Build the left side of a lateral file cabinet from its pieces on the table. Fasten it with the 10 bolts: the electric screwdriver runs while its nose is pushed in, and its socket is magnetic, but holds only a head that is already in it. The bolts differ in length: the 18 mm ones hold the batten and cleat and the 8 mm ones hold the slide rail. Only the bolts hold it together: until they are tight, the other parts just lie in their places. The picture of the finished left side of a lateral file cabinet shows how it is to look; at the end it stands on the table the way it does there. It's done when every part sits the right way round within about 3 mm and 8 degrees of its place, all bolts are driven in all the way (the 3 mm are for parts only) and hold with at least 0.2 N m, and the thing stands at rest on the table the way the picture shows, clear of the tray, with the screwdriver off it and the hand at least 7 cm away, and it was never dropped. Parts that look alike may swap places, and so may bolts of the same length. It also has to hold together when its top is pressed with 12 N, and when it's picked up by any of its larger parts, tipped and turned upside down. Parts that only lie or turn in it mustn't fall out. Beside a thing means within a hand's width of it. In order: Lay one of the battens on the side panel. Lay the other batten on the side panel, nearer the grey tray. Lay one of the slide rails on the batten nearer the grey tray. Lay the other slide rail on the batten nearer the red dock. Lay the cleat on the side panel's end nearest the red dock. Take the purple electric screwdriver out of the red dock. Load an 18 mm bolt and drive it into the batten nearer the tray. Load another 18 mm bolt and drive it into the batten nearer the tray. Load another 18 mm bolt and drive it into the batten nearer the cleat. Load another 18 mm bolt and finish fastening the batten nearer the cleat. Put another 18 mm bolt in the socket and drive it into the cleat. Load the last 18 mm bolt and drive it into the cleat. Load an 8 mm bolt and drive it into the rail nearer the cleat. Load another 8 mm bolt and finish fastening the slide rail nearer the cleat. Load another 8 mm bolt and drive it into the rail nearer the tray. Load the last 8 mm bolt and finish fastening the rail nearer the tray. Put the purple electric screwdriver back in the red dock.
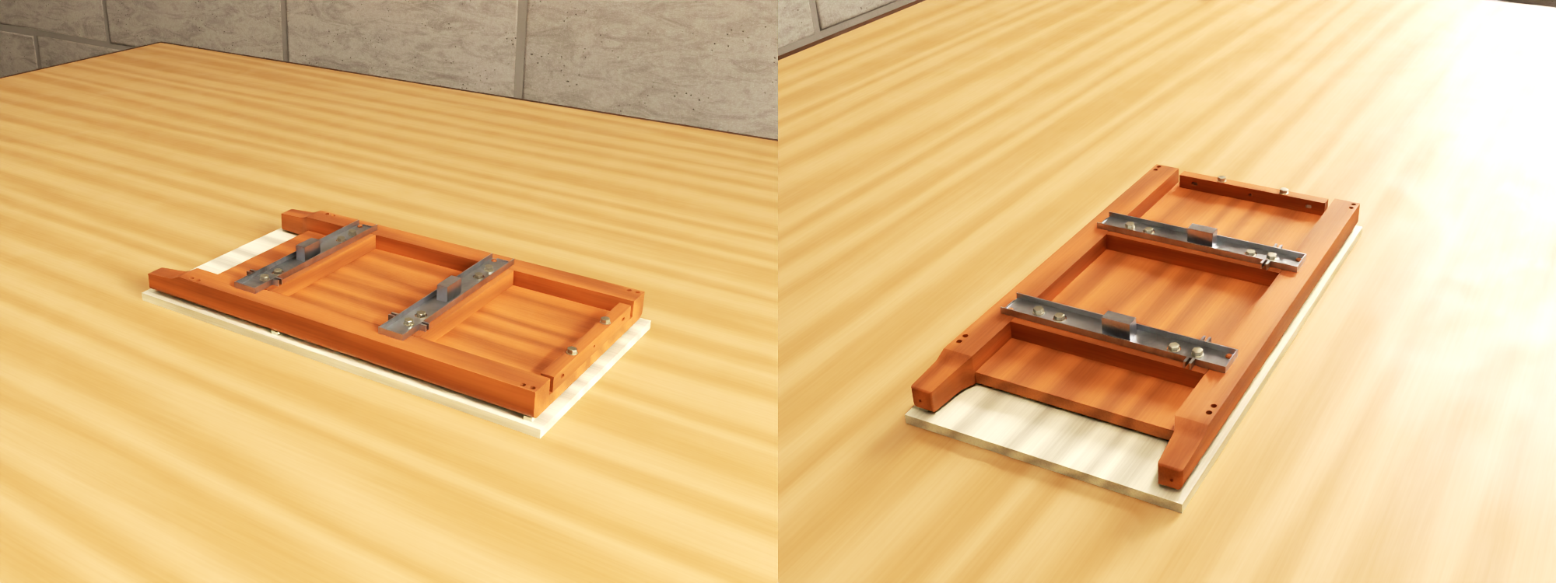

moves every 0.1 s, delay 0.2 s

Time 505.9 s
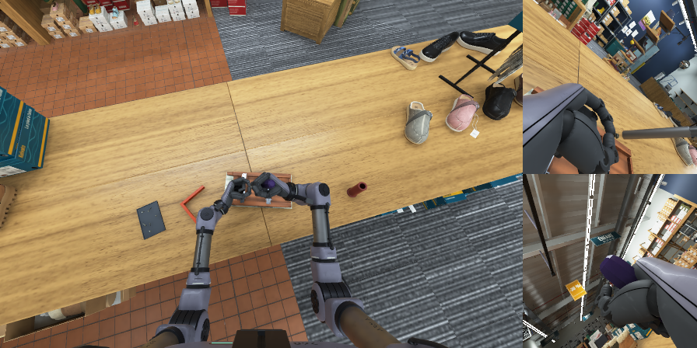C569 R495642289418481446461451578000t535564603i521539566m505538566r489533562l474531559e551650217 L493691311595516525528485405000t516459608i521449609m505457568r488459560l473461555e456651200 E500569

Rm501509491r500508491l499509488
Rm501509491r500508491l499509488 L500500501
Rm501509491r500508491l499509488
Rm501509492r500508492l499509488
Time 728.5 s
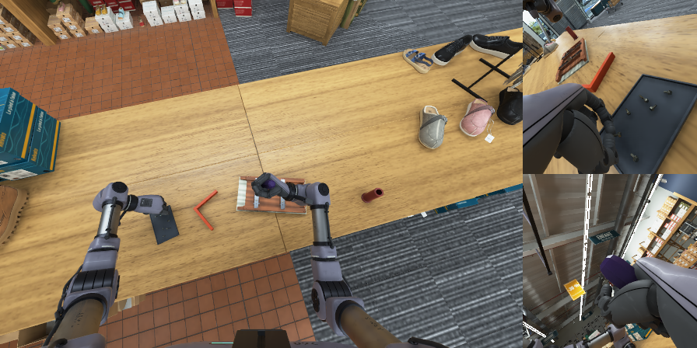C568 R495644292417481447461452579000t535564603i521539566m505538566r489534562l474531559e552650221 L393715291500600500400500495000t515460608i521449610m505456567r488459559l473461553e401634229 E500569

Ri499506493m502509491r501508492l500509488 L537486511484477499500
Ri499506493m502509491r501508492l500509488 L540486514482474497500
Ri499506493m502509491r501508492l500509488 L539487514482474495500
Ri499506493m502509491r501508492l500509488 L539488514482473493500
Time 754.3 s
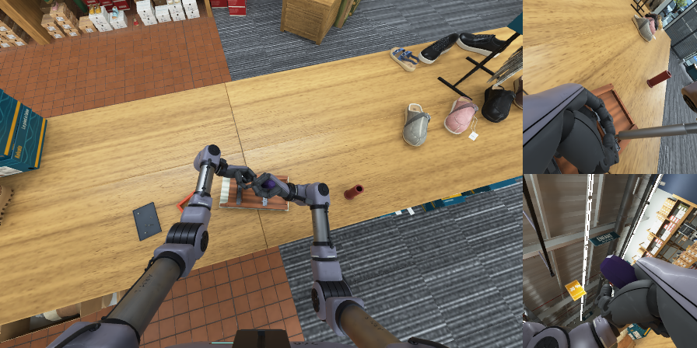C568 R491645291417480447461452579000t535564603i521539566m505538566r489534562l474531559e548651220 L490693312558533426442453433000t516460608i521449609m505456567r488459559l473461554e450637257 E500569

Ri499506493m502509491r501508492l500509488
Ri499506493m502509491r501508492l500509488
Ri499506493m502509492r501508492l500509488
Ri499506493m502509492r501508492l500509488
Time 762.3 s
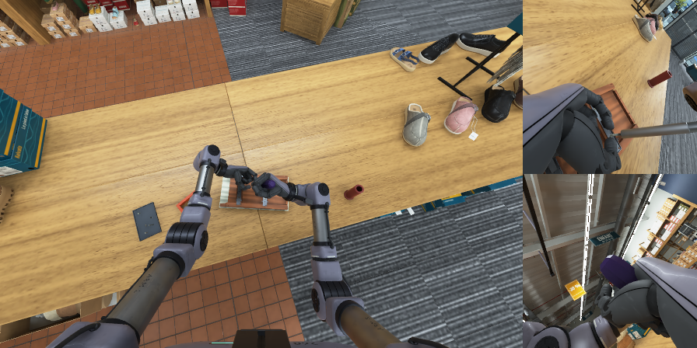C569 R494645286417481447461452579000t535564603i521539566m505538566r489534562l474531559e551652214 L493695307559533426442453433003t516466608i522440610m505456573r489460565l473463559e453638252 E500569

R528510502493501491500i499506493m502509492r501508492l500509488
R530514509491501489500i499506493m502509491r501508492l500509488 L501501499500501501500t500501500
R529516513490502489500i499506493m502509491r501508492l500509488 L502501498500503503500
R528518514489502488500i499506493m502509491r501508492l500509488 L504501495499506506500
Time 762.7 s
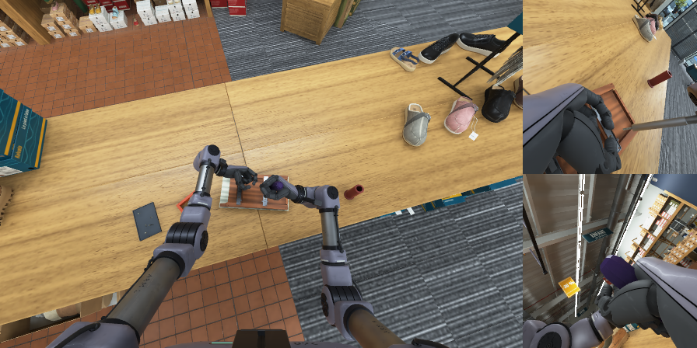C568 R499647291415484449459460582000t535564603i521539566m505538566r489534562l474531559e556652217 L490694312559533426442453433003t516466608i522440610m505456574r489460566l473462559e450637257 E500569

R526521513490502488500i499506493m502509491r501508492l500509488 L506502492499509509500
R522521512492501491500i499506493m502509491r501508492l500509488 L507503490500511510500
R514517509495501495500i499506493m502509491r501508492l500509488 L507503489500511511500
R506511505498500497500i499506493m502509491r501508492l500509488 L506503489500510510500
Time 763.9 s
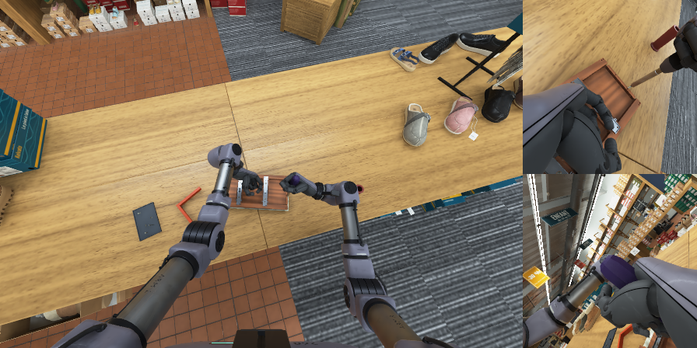C569 R518663294411492454455488589000t535564603i521539566m505538566r489534562l474531559e573651216 L496697299530544415441439448004t516467608i522440610m505456574r489460566l473462559e464635252 E500569

Ri499506493m502509491r501508492l500509488
Ri499506493m502509491r501508492l500509488
Ri499506493m502509491r501508492l500509488
Ri499506493m502509492r501508492l500509488
Ri499506493m502509492r501508492l500509488
Ri499506493m502509492r501508492l500509488
Ri499506493m502509491r501508492l500509488
Ri499506493m502509491r501508492l500509488
Ri499506493m502509491r501508492l500509488
Ri499506493m502509491r501508492l500509488
Ri499506493m502509491r501508492l500509488
Ri499507493m502509491r501508492l500509488
Ri499507493m502509491r501508492l500509488
Ri499506493m502509491r501508492l500509488
Ri499506493m502509492r501508492l500509488
Ri499506493m502509492r501508492l500509488
Ri499506493m502509491r501508492l500509488
Ri499506493m502509491r501508492l500509488
Ri499506493m502509491r501508492l500509488
Ri499506493m502509491r501508492l500509488
Ri499506493m502509491r501508492l500510489
Ri499506493m502509491r501508492l500510489
Ri499506493m502509491r501508492l500509488
Ri499506493m502509491r501508492l500509488
Ri499506493m502509491r501508492l500509488
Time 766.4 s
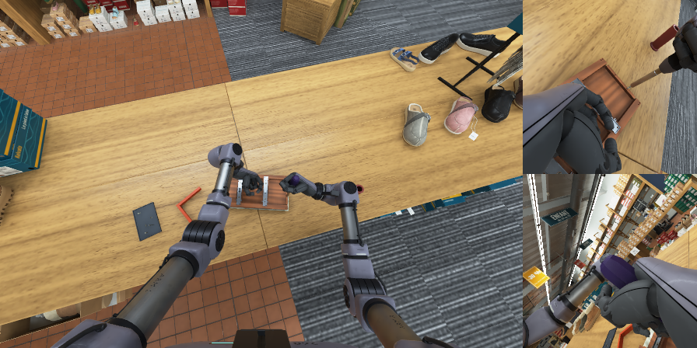C569 R518663294411492454455488589000t535564603i521539566m505538566r489534562l474531559e573651216 L496697299530544415440439448004t516467608i522440610m505456574r489460566l473462559e465635252 E500569

Ri499506493m502509491r501508492l500509488
R501501500i499506493m502509491r501508491l500509488
R501505499i499506493m502509492r501508491l500509488
R501506499i499506493m502509492r501508491l500509488
Ri499506493m502509491r501508492l500509488
R500501500i499506493m502509491r501508492l500509488
Ri499506493m502509491r501508492l500509488
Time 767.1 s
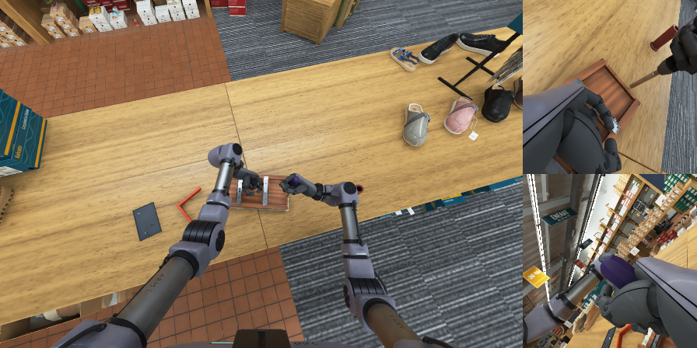C569 R518664293411492454455488589000t535564603i521539566m505538566r489534562l474531559e573651216 L496697299530544415440439448004t516467608i522440610m505456574r489460566l473462559e464635252 E500569

Ri499506493m502509491r501508491l500509488
Ri499506493m502509491r501508491l500509488
Ri499506493m502509491r501508491l500509488
Ri499506493m502509491r501508492l500509488
Ri499506493m502509491r501508492l500509488
R500500501i499506493m502509491r501508492l500509488
R500502501i499506493m502509491r501508491l500509488
R500503500i499506493m502509491r501508491l500509488
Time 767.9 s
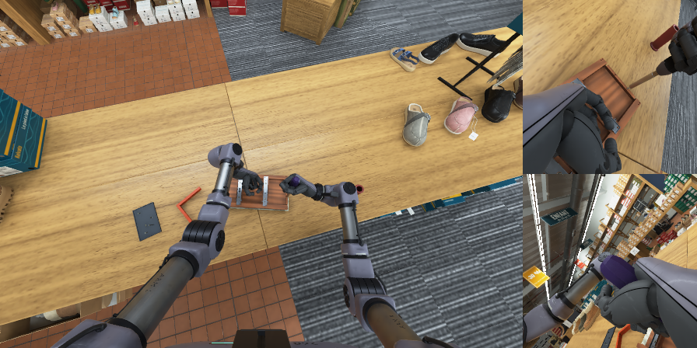C569 R518665293411492454455488589000t535564603i521539566m505538566r489534562l474531559e573651216 L496697299530544415440439448004t516467608i522440610m505456574r489460566l473462559e465635252 E500569

R500504500i499506493m502509491r501508491l500509488
R500504500i499506493m502509491r501508492l500509488
R500503500i499506493m502509491r501508492l500509487
R500503500i499506493m502509491r501508492l500509487
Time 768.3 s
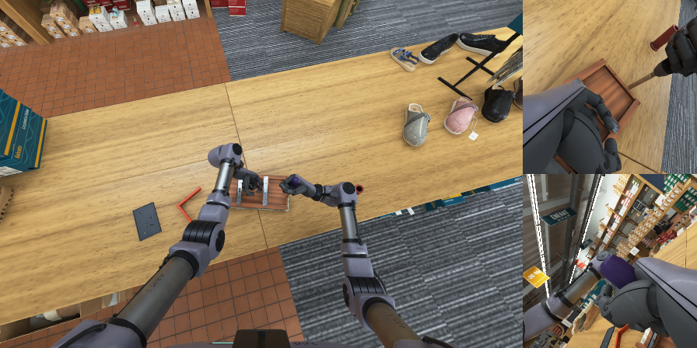C569 R518667293411492454455488589000t535564603i521539566m505538566r489534562l474531559e572651216 L496697299530544415440439448004t516467608i522440610m505456574r489460566l473462559e465635252 E500569

R500503500i499506493m502509491r501508492l500509488
R500504500i499506493m502509491r501508492l500509488
R500504500i499506493m502509491r501508492l500509488
R500504500i499506493m502509491r501508492l500509488
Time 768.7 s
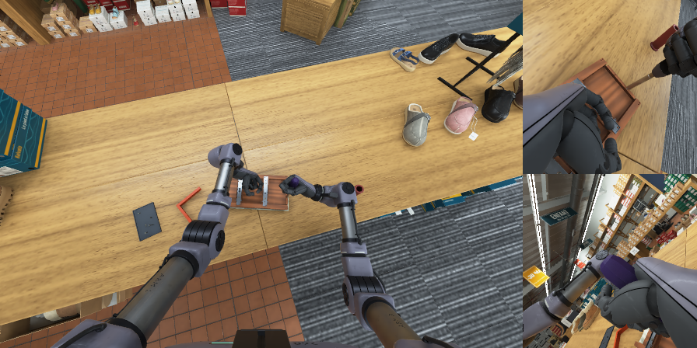C569 R518667293411493454455488589000t535564603i521539566m505538566r489534562l474531559e572651217 L496697299530544415440439448004t516467608i522440610m505456574r489460566l473462559e465635252 E500569

R501504500i499506493m502509491r501508492l500509488
Ri499506493m502509491r501508491l500509488
R501504500i499506493m502509491r501508491l500509488
Ri499506493m502509491r501508492l500509488
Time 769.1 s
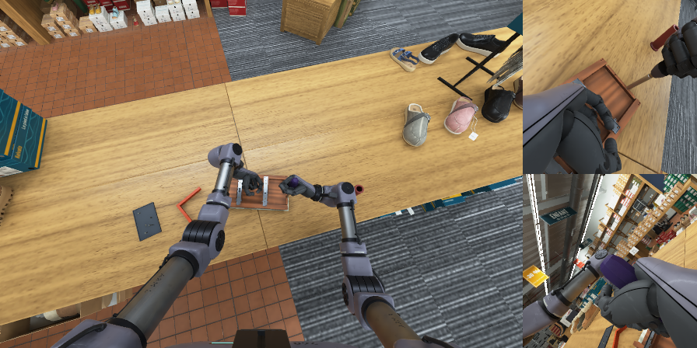C569 R518668293411493454455488589000t535564603i521539566m505538566r489534562l474531559e572651217 L496697299530544415440439448004t516467608i522440610m505456574r489460566l473462559e465635252 E500569

Ri499506493m502509492r501508492l500509488
R501504499i499506493m502509492r501508492l500509488
Ri499506493m502509492r501508492l500509488
R501504500i499506493m502509491r501508492l500509488
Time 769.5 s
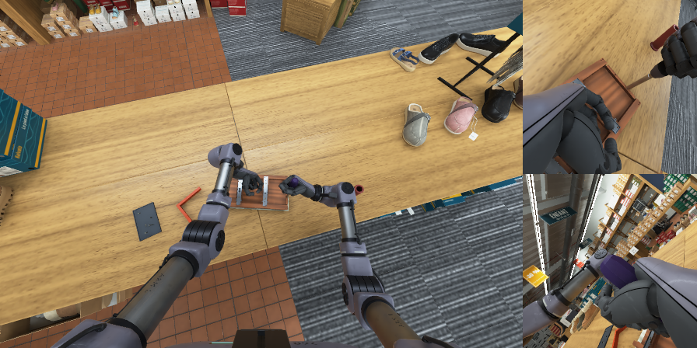C569 R518668293411493454455488589000t535564603i521539566m505538566r489534562l474531559e572651217 L496697299530544415440439448004t516467608i522440610m505456574r489460566l473462559e465635252 E500569

Ri499506493m502509491r501508492l500509488
Ri499506493m502509491r501508492l500509488
Ri499507493m502509491r501508492l500509488
R501504500i499507493m502509491r501508492l500509488
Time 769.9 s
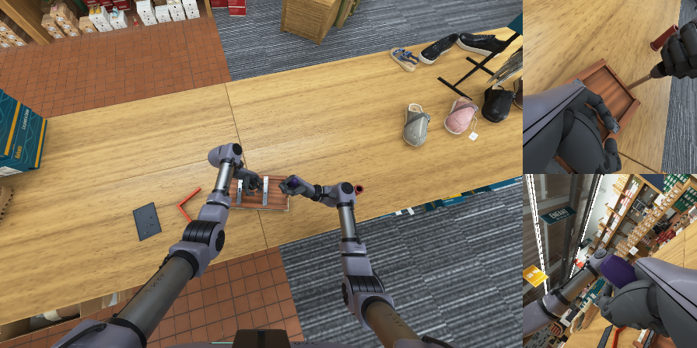C569 R518669293411493454455488589000t535564603i521539566m505538566r489534562l474531559e572651217 L496697299530544415440439448004t516467608i522440610m505456574r489460566l473462559e465635252 E500569

Ri499506493m502509491r501508492l500509488
Ri499506493m502509492r501508492l500509488
R502504499i499506493m502509492r501508492l500509488
Ri499507493m502509492r501508492l500509488
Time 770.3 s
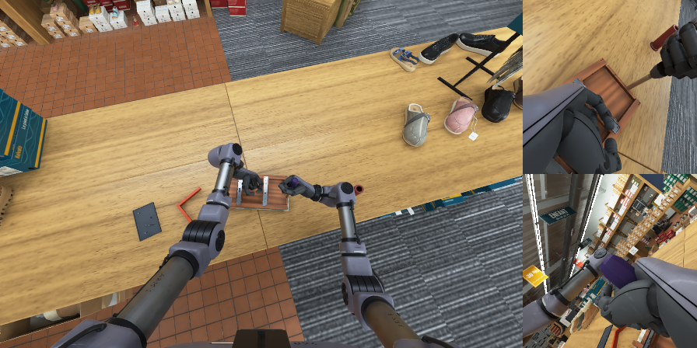C569 R518669293411493454455488589000t535564603i521539566m505538566r489534562l474531559e572651217 L496697299530544415440439448004t516467608i522440610m505456574r489460566l473462559e465635252 E500569

R501504500i499507493m502509491r501508491l500509488
R501504500i499507493m502509491r501508491l500509488
Ri499506493m502509491r501508492l500509488
Ri499506493m502509491r501508492l500509488
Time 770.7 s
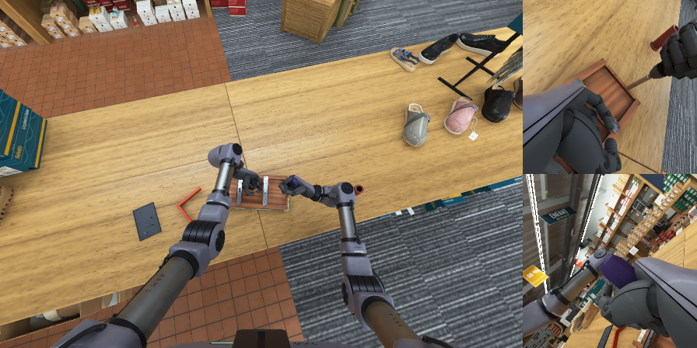C569 R518669293411493454455488589000t535564603i521539566m505538566r489534562l474531559e572651217 L496697299530544415440439448004t516467608i522440610m505456574r489460566l473462559e465635252 E500569

Ri499507493m502509491r501508492l500509488
R501504500i499507493m502509492r501508492l500509488
Ri499507493m502509492r501508492l500509488
Ri499506493m502509492r501508492l500509488
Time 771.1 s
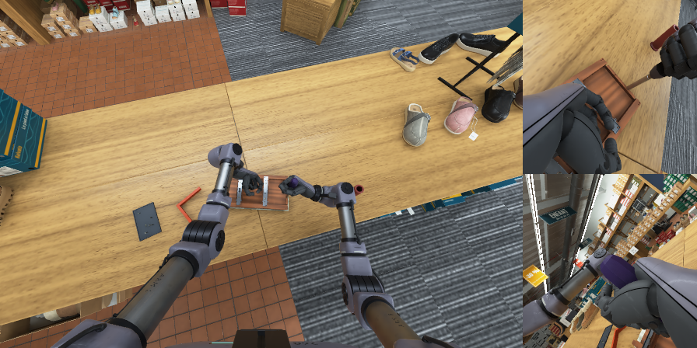C569 R518669293411493454455488589000t535564603i521539566m505538566r489534562l474531559e572651217 L496697299530544415440439448004t516467608i522440610m505456574r489460566l473462559e465635252 E500569

R502504499i499506493m502509491r501508492l500509488
Ri499506493m502509491r501508492l500509488
Ri499507493m502509491r501508492l500509488
R501504500i499507493m502509491r501508492l500509488
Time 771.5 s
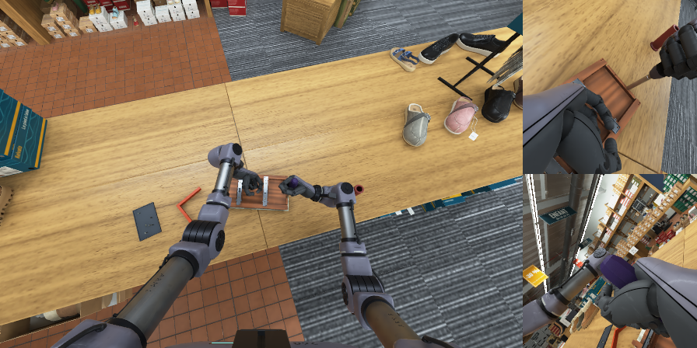C569 R518669293411493454455488589000t535564603i521539566m505538566r489534562l474531559e572651217 L496697299530544415440439448004t516467608i522440610m505456574r489460566l473462559e465635252 E500569

Ri499507493m502509491r501508492l500509488
R501504500i499506493m502509491r501508492l500509488
Ri499506493m502509492r501508491l500509488
Ri499507493m502509492r501508491l500509488
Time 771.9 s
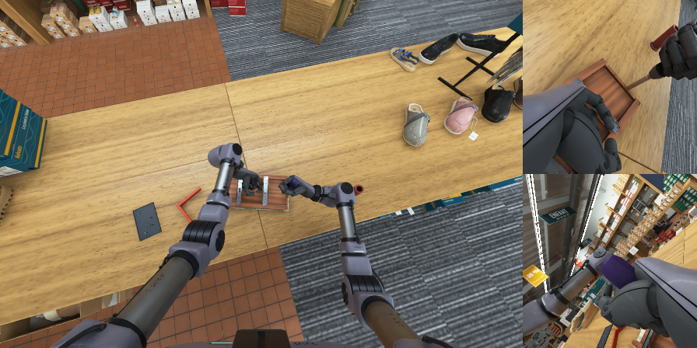C569 R518669293411493454455488589000t535564603i521539566m505538566r489534562l474531559e572651217 L496697299530544415440439448004t516467608i522440610m505456574r489460566l473462559e465635252 E500569

R501504500i499507493m502509492r501508492l500509488
Ri499507493m502509491r501508492l500509488
Ri499506493m502509491r501508492l500509488
R502504499i499506493m502509491r501508492l500509488
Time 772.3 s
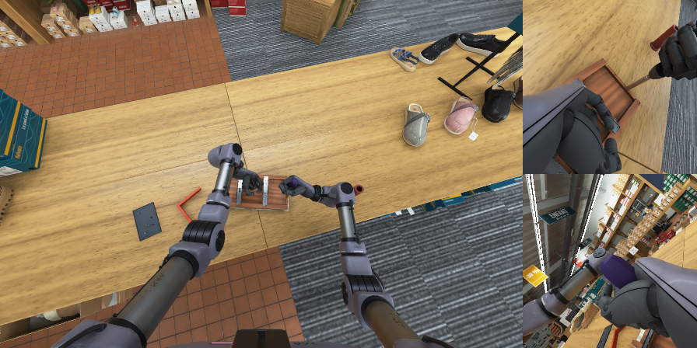C569 R518669293411493454455488589000t535564603i521539566m505538566r489534562l474531559e572651217 L496697299530544415440439448004t516467608i522440610m505456574r489460566l473462559e465635252 E500569

Ri499506493m502509491r501508492l500509488
R501504500i499507493m502509492r501508492l500509488
R501504500i499507493m502509492r501508492l500509488
Ri499507493m502509492r501508492l500509488
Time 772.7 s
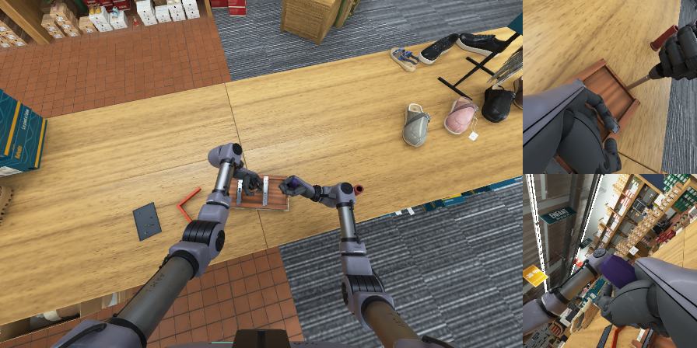C569 R518670293411493454455488589000t535564603i521539566m505538566r489534562l474531559e572651217 L496697299530544415440439448004t516467608i522440610m505456574r489460566l473462559e465635252 E500569

Ri499506493m502509491r501508492l500509488
Ri499506493m502509491r501508492l500509488
R501504500i499507493m502509491r501508492l500509488
Ri499507493m502509491r501508492l500509488
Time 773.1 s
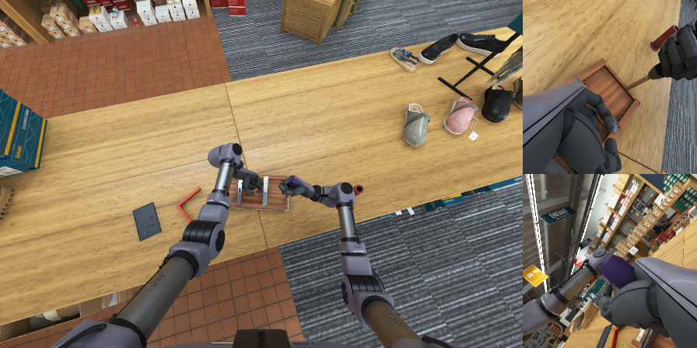C569 R518670293411493454455488589000t535564603i521539566m505538566r489534562l474531559e572651217 L496697299530544415440439448004t516467608i522440610m505456574r489460566l473462559e465635252 E500569

Ri499507493m502509491r501508492l500509488
Ri499506493m502509492r501508492l500509488
R501505500i499507493m502509492r501508492l500510488
Ri499507493m502509492r501508492l500509488
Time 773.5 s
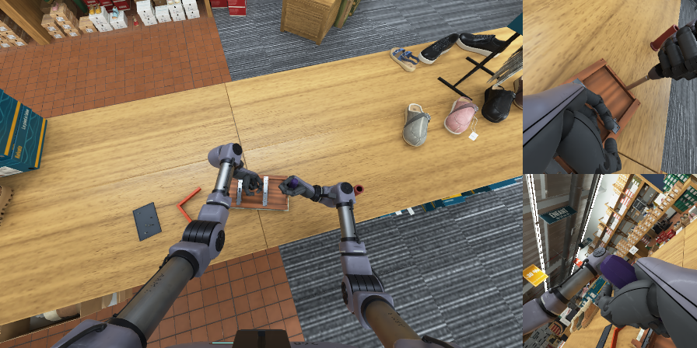C569 R518670293412494454455488588000t535564603i521539566m505538566r489534562l474531559e571651218 L496697299530544415440439448004t516467608i522440610m505456574r489460566l473462559e464635252 E500569

Ri499507493m502509492r501508492l500510488
Ri499507493m502509492r501508492l500510488
R502504500i499507493m502509492r501508492l500510488
Ri499507493m502509491r501508492l500509488
